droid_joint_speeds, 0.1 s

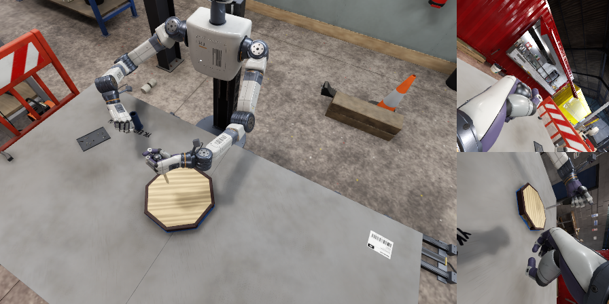R joints 45 45 -32 98 73 -69 -52, 620 -237 147, 42 -8 -90, 27 96 4, 4, tips 17 33 106, 18 61 108, 7 43 74, -10 40 66, -21 39 60. L joints 54 9 -21 56 107 -45 10, 746 11 300, -8 -100 5, -99 7 -15, 0, tips 36 -64 102, 20 -35 72, 5 -33 72, -9 -29 69, -21 -28 67. Torso joints 629. Base. Camera 1071 446 1048, -51 -17 -84, -38 92 5

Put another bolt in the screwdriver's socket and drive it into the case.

[0.06, -0.02, 0.01, -0.25, -0.05, -0.14, 0.48, 0.96, 0.000, 0.000, 0.000, 0.000, 0.000, 0.000, 0.000, 0.000, 0.000, 0.000, 0.000, 0.000, 0.000, 0.000, 0.000, -0.03, -0.08, 0.23, -0.42, 0.12, -0.04, -0.51, 1.00, 0.000, 0.000, 0.000, 0.000, 0.000, 0.000, 0.000, 0.000, 0.000, 0.000, 0.000, 0.000, 0.000, 0.000, 0.000, 0.000, 0.000, 0.000, 0.00]
